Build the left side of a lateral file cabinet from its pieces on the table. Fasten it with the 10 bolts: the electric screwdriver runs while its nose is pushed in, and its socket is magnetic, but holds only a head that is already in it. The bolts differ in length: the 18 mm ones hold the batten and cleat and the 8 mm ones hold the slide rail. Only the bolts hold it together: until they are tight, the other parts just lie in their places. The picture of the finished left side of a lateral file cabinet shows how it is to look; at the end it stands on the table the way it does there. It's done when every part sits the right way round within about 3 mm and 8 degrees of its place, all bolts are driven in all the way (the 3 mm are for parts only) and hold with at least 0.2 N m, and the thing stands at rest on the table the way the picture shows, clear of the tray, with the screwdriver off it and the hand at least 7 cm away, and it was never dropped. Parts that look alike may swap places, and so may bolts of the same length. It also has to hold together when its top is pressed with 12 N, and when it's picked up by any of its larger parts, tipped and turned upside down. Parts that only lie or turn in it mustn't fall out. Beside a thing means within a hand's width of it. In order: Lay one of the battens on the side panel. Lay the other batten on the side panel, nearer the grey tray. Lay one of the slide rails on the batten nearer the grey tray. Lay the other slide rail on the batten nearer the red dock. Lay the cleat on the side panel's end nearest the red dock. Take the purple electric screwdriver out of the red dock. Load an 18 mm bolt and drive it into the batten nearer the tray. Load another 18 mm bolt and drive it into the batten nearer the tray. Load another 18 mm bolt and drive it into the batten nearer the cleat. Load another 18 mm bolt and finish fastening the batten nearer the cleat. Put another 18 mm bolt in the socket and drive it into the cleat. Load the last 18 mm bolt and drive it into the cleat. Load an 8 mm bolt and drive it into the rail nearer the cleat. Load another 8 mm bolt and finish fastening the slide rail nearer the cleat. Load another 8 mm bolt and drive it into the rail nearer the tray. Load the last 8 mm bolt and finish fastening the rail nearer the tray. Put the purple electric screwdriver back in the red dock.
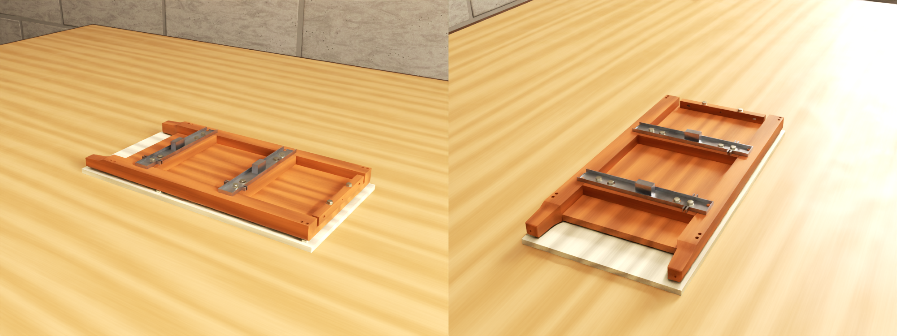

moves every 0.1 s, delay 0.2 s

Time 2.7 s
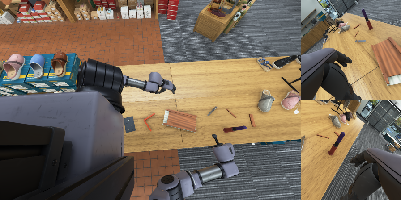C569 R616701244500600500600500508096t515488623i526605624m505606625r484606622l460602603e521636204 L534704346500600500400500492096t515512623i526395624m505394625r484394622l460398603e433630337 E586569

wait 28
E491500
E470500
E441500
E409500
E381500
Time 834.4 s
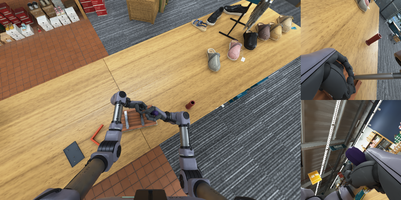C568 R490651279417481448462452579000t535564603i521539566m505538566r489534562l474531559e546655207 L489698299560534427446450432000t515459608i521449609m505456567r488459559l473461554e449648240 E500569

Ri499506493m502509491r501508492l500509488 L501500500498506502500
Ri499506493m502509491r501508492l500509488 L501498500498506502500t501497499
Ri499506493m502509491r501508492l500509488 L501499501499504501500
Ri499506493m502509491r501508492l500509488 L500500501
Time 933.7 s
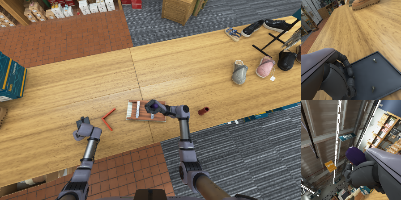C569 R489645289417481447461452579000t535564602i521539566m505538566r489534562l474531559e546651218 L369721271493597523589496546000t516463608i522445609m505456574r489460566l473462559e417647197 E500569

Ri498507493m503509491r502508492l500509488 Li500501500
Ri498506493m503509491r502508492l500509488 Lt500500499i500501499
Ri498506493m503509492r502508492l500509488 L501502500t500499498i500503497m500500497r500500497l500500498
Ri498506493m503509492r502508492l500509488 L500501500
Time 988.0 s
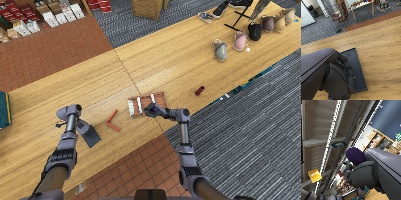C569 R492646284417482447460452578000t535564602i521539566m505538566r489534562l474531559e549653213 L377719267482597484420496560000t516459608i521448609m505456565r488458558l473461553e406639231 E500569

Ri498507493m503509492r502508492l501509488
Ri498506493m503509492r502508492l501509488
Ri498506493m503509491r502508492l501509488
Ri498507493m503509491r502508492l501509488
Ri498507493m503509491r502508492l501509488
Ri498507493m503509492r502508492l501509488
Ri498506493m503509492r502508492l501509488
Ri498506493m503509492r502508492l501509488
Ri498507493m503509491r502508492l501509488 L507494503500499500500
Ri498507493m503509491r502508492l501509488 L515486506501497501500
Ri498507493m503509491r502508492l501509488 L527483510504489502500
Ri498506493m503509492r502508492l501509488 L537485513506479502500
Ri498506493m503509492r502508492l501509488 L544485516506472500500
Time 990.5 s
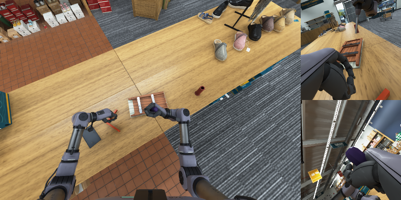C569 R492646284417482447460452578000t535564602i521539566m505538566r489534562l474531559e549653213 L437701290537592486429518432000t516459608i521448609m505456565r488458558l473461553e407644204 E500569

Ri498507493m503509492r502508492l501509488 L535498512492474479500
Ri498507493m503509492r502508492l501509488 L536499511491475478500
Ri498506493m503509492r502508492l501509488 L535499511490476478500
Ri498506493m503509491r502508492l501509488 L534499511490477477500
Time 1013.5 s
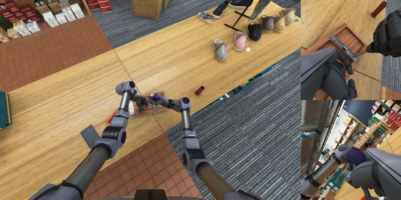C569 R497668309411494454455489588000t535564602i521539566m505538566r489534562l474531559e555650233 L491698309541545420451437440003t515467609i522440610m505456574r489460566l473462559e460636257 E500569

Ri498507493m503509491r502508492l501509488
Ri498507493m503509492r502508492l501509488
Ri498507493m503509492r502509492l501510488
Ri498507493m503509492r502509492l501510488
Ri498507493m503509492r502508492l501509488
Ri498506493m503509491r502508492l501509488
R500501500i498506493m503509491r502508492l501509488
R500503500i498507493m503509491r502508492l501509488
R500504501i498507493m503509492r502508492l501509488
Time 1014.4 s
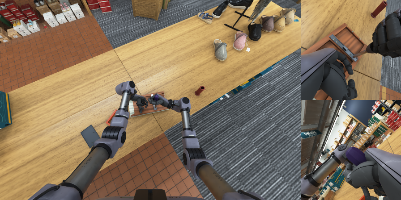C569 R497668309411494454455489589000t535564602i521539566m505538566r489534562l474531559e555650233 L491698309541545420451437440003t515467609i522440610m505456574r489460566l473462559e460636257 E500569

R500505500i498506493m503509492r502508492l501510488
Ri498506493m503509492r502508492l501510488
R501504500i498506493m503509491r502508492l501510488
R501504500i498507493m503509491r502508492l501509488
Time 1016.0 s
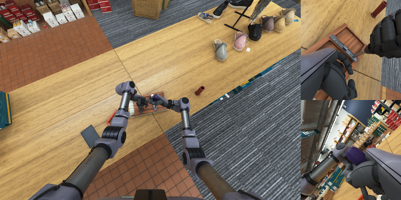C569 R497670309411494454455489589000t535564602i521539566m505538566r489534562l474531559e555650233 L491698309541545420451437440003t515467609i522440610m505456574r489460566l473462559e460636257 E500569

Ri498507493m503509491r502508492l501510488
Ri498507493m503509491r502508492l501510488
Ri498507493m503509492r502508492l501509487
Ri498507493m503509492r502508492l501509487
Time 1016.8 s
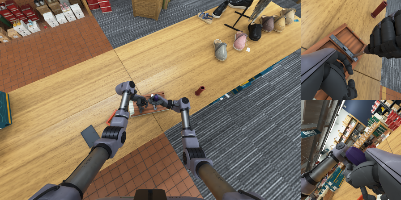C569 R497670309411494454455489589000t535564602i521539566m505538566r489534562l474531559e555650233 L491698309541545420451437440003t515467609i522440610m505456574r489460566l473462559e460636257 E500569

Ri498506493m503509491r502508492l501510488
R502504499i498507493m503509491r502508492l501510488
Ri498507493m503509492r502509492l501510488
Ri498507493m503509492r502508492l501510488
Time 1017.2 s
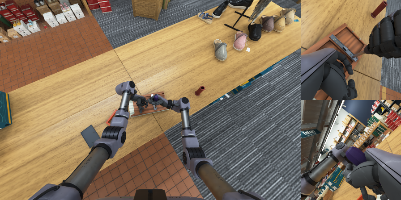C569 R496670309411495454455489589000t535564602i521539566m505538566r489533562l474531559e555650234 L491698309541545420451437440003t515467609i522440610m505456574r489460566l473462559e460636257 E500569

Ri498507493m503509492r502508492l501510488
R502505499i498507493m503509492r502508492l501510488
Ri498507493m503509492r502508492l501510488
Ri498507493m503509492r502508492l501510488
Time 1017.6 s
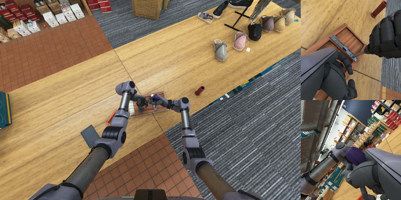C569 R497670309411495454455489589000t535564602i521539566m505538566r489534562l474531559e555650234 L491698309541545420451437440003t515467609i522440610m505456574r489460566l473462559e460636257 E500569

Ri498507493m503509492r502508492l501510488
Ri498507493m503509492r502508492l501510488
Ri498507493m503509492r502508492l501510488
Ri498507493m503509492r502508492l501510488
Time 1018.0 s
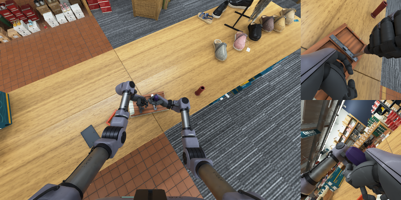C569 R497670309411495454455489589000t535564602i521539566m505538566r489534562l474531559e555650234 L491698309541545420451437440003t515467609i522440610m505456574r489460566l473462559e460636257 E500569

Ri498507493m503509492r502508492l501510488
Ri498507493m503509492r502508492l501510488
Ri498507493m503509492r502508492l501510488
Ri498507493m503509492r502508492l501510488
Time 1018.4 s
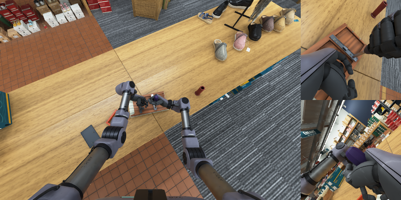C569 R497670309411495454455489589000t535564602i521539566m505538566r489534562l474531559e555650233 L491698309541545420451437440003t515467609i522440610m505456574r489460566l473462559e460636257 E500569

Ri498507493m503509492r502508492l501510488
Ri498507493m503509492r502508492l501510488
Ri498507493m503509492r502508492l501510488
Ri498507493m503509492r502509492l501510488
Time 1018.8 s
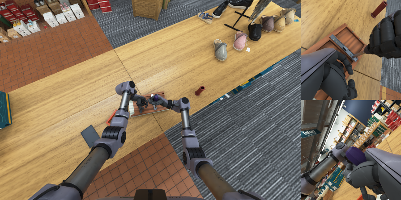C569 R497670309411495454455489589000t535564602i521539566m505538566r489534562l474531559e555650233 L491698309541545420451437440003t515467609i522440610m505456574r489460566l473462559e460636257 E500569

Ri498507493m503509492r502509492l501510488
Ri498507493m503509492r502508492l501510488
Ri498507493m503509492r502508492l501510488
Ri498507493m503509492r502508492l501510488
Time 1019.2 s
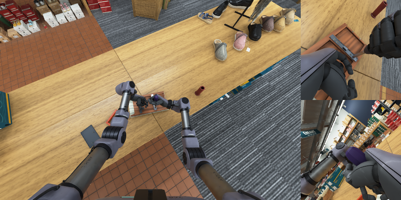C569 R497670309411495454455489589000t535564602i521539566m505538566r489534562l474531559e555650233 L491698309541545420451437440003t515467609i522440610m505456574r489460566l473462559e460636257 E500569

Ri498507493m503509492r502508492l501510488
Ri498507493m503509492r502508492l501510488
Ri498507493m503509491r502508492l501510488
Ri498507493m503509491r502508492l501510488
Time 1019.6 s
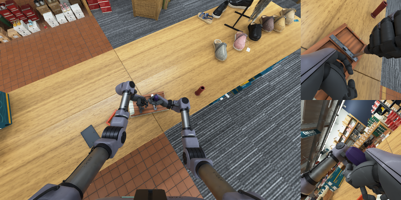C569 R497670309411495454455489589000t535564602i521539566m505538566r489534562l474531559e555650234 L491698309541545420451437440003t515467609i522440610m505456574r489460566l473462559e460636257 E500569

Ri498507493m503509491r502508492l501510488
Ri498507493m503509492r502508492l501510488
Ri498507493m503509492r502508492l501510488
Ri498507493m503509492r502508492l501510488
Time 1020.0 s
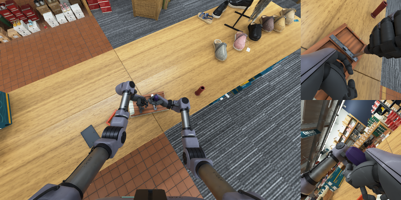C569 R497670309411495454455489589000t535564602i521539566m505538566r489534562l474531559e555650234 L491698309541545420451437440003t515467609i522440610m505456574r489460566l473462559e460636257 E500569

Ri498507493m503509492r502508492l501510488
Ri498507493m503509492r502508492l501510488
Ri498507493m503509491r502508492l501510488 Lt500499500
R501504499i498507493m503509491r502508492l501510488 L494498497i500501500
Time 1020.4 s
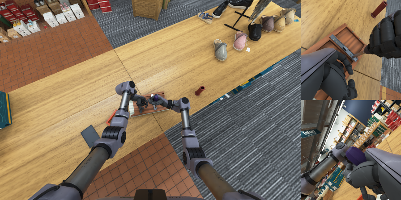C569 R497670309411495454455489589000t535564602i521539566m505538566r489534562l474531559e555650233 L491698309541545420451437440003t515467609i522440610m505456574r489460566l473462559e460636257 E500569

R501502500i498507493m503509491r502508492l501510488 L484495493501501500500t501496498i500503498m500500498r500500498l500500499
R504500497502500503500i498507493m503509492r502508492l501510487 L473494487504504499500i500504498m500500497r500500497l500500497
R508499493505500505500i498507493m503509492r502508492l501510488 L465493481508509496500m500500497r500500497
R512501489507499507500i498507493m503509492r502508492l501510488 L461494476511513495500t500498500m500500497r500500497
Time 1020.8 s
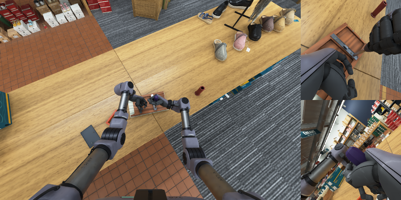C569 R496670309411495454455489589000t535564602i521539566m505538566r489534562l474531559e555650233 L488697308540546421451437439001t516465608i522441609m505456574r489460566l473462559e458638254 E500569

R514502487508499509500i498507493m503509492r502508492l501510488 L459497473512515495500i500501500m500500497r500500497l500500498
R515502488508500509500i498507493m503509492r502508492l501509488 L460498473512516495500m500500497r500500497l500500498
R516503488508500509500i498507493m503509491r502508492l501509488 L460499472513517495500t499502501i500498502m500500504r500500504l500500503
R515504488508500509500i498507493m503509491r502508492l501509487 L459499471513518496500i500498502
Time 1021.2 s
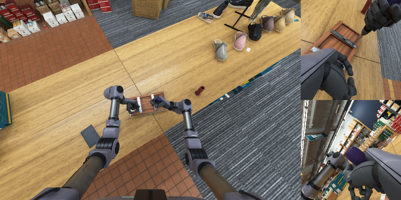C568 R498667307412490454457478588000t535564602i521539566m505538566r489534562l474531559e555648233 L468693300529556422437450441000t516462607i522444608m505456570r489460562l473462556e446643245 E500569

R513504489507500508500i498507493m503509491r502508492l501509487 L461498471513519496500m500500505
R511503491506500507500i498507493m503509492r502508492l501510488 L460498470513520496500
R508502493504500505500i498507493m503509492r502508492l501510488 L460500470512521496500
R505499496i498507493m503509492r502508492l501510488 L461501471512522496500
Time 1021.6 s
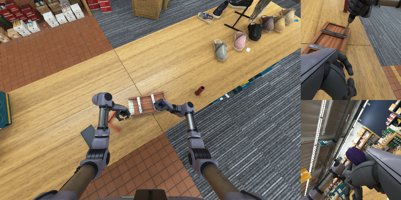C569 R506669300414485452460463584000t535564602i521539566m505538566r489534562l474531559e562650233 L454695286514570430420466450000t515464608i522443610m505457574r489460566l473462559e438650230 E500569

R503496498501499501500i498507493m503509492r502508492l501509488 L461503470512523495500
R501491499i498507493m503509492r502508492l501509488 L461504469511524495500
R500488500i498507493m503509492r502508492l501509488 L460504470510525495500
R497483498501500500500i498507493m503509492r502508492l501509488 L460503472510526495500
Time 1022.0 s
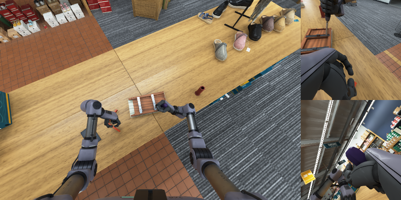C568 R506667299414482452463458583000t535564602i521539566m505538566r489534562l474531559e560647234 L433693276497582443406479474000t515464608i522443610m505457574r489460566l473462559e420648220 E500569

R492478496i498507493m503509491r502508492l501509488 L461504472509527494500
R485473491501499501500i498507493m503509491r502508492l501509488 L461506471508528493500
R479470487502499501500i498507493m503509491r502508492l501509488 L460507471508528492500
R476470486502499501500i498507493m503509492r502508492l501509488 L460507472507528491500
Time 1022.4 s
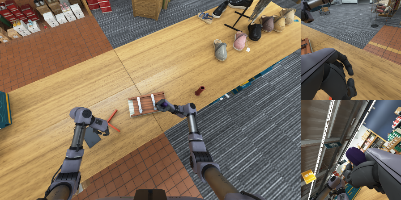C569 R508662297415483451461457582000t535564602i521539566m505538566r489534562l474531559e563651228 L419698261485591461401488509000t515464608i522443610m505457574r489460566l473462559e409646207 E500569

R475473486502498502500i498507493m503509492r502508492l501509488 L463508473505528491500
R479478489502498502500i498507493m503509492r502508492l501509488 L471509478504521493500
R485485492502499501500i498507493m503509492r502508492l501509488 L481509486502511497500
R491491495i498507493m503509491r502508491l501509487 L489507492500504499500
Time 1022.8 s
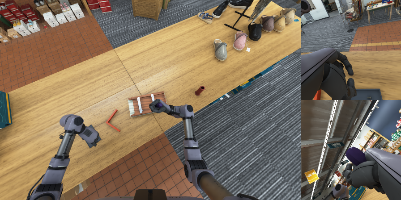C568 R494647292416482449461455580000t535564602i521539566m505538566r489534562l474531559e551651220 L398699252484596478413497550000t515464608i522443610m505457574r489460566l473462559e393636201 E500569

R496495498501499500500i498507493m503509491r502508491l501509487 L496504497
Ri498507493m503509491r502508492l501510488 L499502500
R500499501501500500500i498507493m503509492r502508492l501510488
Ri498507493m503509492r502508492l501510488
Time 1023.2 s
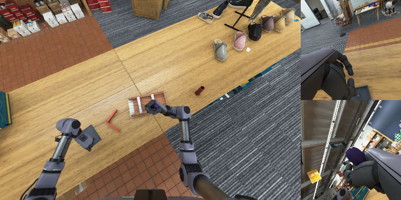C568 R490642290417481448461453579000t535564602i521539566m505538566r489533562l474531559e546651217 L392702247485597480419499558000t515464608i522443610m505457574r489460566l473462559e390633198 E500569

Ri498507493m503509492r502508492l501510488
Ri498507493m503509492r502508492l501510488
Ri498507493m503509492r502508492l501510488
Ri498507493m503509492r502508492l501510488
Ri498507493m503509492r502508492l501510488
Ri498507493m503509492r502508492l501510488
Ri498507493m503509492r502508492l501510488
Ri498507493m503509492r502508492l501510488
Ri498507493m503509492r502509492l501510488
Ri498507493m503509492r502509492l501510488
Ri498507493m503509492r502508492l501510488
Ri498507493m503509492r502508492l501510488
Ri498507493m503509492r502508492l501510488
Ri498507493m503509492r502508492l501510488
Ri498507493m503509492r502508492l501510488
Ri498507493m503509492r502508492l501510488
Ri498507493m503509491r502508492l501510488
Ri498507493m503509491r502508492l501510488
Ri498507493m503509491r502508492l501510488
Ri498507493m503509492r502508492l501510488
Ri498507493m503509492r502508492l501510488
Ri498507493m503509492r502508492l501510488
Ri498507493m503509492r502508492l501510488 B505499500
Ri498507493m503509492r502508492l501510488 B516498500
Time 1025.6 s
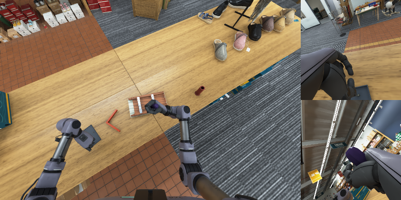C569 R493645289417481447460453578000t535564602i521539566m505538566r489534562l474531559e550653217 L396704245485597480418499557000t515464608i522443610m505457574r489460566l473462559e395636196 E500569

Ri498507493m503509492r502508492l501510488 B525498501
Ri498507493m503509492r502508492l501510488 B524498501
Ri498507493m503509492r502508492l501510488
Ri498507493m503509492r502508492l501510488
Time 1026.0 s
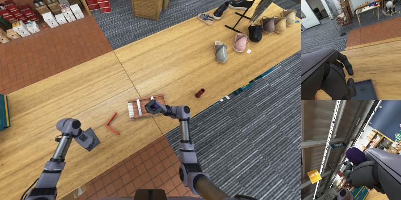C569 R491639290416481448462452579000t535564602i521539566m505538566r489534562l474531559e546648215 L393699248485597481419499558000t515464608i522443610m505457574r489460566l473462559e391631197 E500569

Ri498507493m503509491r502508492l501510488
Ri498507493m503509491r502508492l501510488
Ri498507493m503509491r502508492l501510488
Ri498507493m503509492r502508492l501510488
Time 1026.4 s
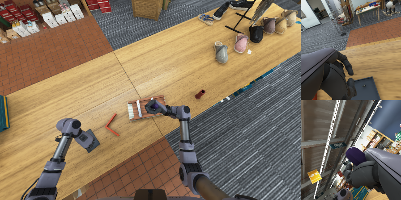C569 R494641289417481447461453579000t535564602i521539566m505538566r489534562l474531559e550649217 L396701246485597480418499558000t515464608i522443610m505457574r489460566l473462559e395632197 E500569

Ri498507493m503509492r502508492l501510488
Ri498507493m503509492r502508492l501510488
Ri498507493m503509492r502508492l501510488
Ri498507493m503509492r502508492l501510488
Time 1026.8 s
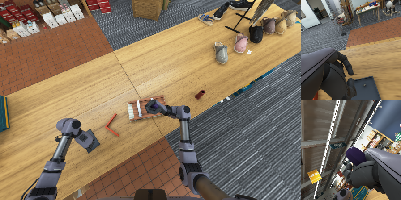C568 R494641289417481447461453579000t535564602i521539566m505538566r489534562l474531559e550649217 L396701246485597480418499558000t515464608i522443610m505457574r489460566l473462559e395632197 E500569

Ri498507493m503509492r502508492l501510488
Ri498507493m503509492r502508492l501510488
Ri498507493m503509492r502508492l501510488
Ri498507493m503509491r502508492l501510488 L500505500
Ri498507493m503509491r502508492l501510488 L500512500
Ri498507493m503509491r502508492l501510488 L500518500
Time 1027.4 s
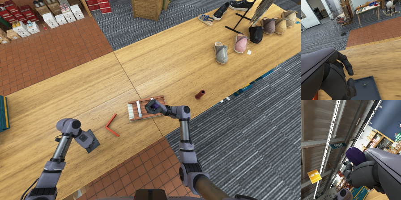C569 R492648286417481447461453579000t535564602i521539566m505538566r489534562l474531559e548656213 L394708243485597480418499558000t515464608i522443610m505457574r489460566l473462559e393639194 E500569

Ri498507493m503509492r502509492l501510488 L501522500
Ri498507493m503509492r502509492l501510488 L500520500
Ri498507493m503509492r502508492l501510488 L500515500
Ri498507493m503509492r502508492l501510488 L499509500
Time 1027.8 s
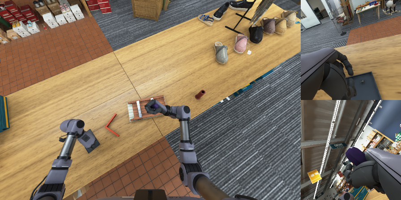C569 R492648286417481447461453579000t535564602i521539566m505538566r489534562l474531559e548656213 L394716243486597480418500557000t515464608i522443610m505457574r489460566l473462559e398643196 E500569

Ri498507493m503509492r502508492l501510488 L499506500
Ri498507493m503509492r502508492l501510488
Ri498507493m503509492r502508492l501510488 L500501500
Ri498507493m503509491r502508492l501510488
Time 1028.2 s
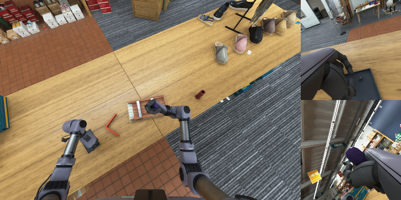C569 R492648286417481447461453579000t535564602i521539566m505538566r489534562l474531559e548656213 L394720243485597480418499558000t515464608i522443610m505457574r489460566l473462559e401645198 E500569

Ri498507493m503509491r502508492l501510488
Ri498507493m503509491r502508492l501510488
Ri498507493m503509492r502508492l501510488
Ri498507493m503509492r502508492l501510488
Ri498507493m503509492r502508492l501510488
Ri498507493m503509492r502508492l501510488
Ri498507493m503509492r502508492l501510488
Ri498507493m503509492r502508492l501510488
Ri498507493m503509492r502508492l501510488
Ri498507493m503509491r502508492l501510488
Ri498507493m503509491r502508492l501510488
Ri498507493m503509491r502508492l501510488
Ri498507493m503509492r502508492l501510488
Ri498507493m503509492r502508492l501510488
Ri498507493m503509492r502508492l501510488
Ri498507493m503509492r502508492l501510488
Ri498507493m503509492r502508492l501510488
Ri498507493m503509492r502508492l501510488
Ri498507493m503509491r502508492l501510488
Ri498507493m503509491r502508492l501510488
Ri498507493m503509491r502508492l501510488
Ri498507493m503509492r502508492l501510488
Ri498507493m503509492r502508492l501510488
Ri498507493m503509492r502508492l501510488
Ri498507493m503509492r502508492l501510488
Ri498507493m503509492r502508492l501510488
Ri498507493m503509492r502508492l501510488
Ri498507493m503509491r502508492l501510488
Ri498507493m503509491r502508492l501510488
Ri498507493m503509491r502508492l501510488 L499503498
Ri498507493m503509492r502508492l501510488 L497509494
Ri498507493m503509492r502508492l501510488 L496514492
Ri498507493m503509492r502508492l501510488 L497512494
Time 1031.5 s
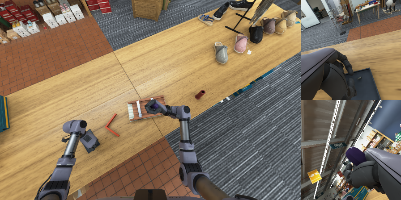C569 R492648286417481447461452579000t535564602i521539566m505538566r489534562l474531559e548656213 L394721242485597480418499558000t515464608i522443610m505457574r489460566l473462559e402646197 E500569

Ri498507493m503509492r502508492l501510488 L498509497
Ri498507493m503509492r502508492l501510488 L499505499
Ri498507493m503509492r502508492l501510488 L500503500
Ri498507493m503509491r502508492l501510489
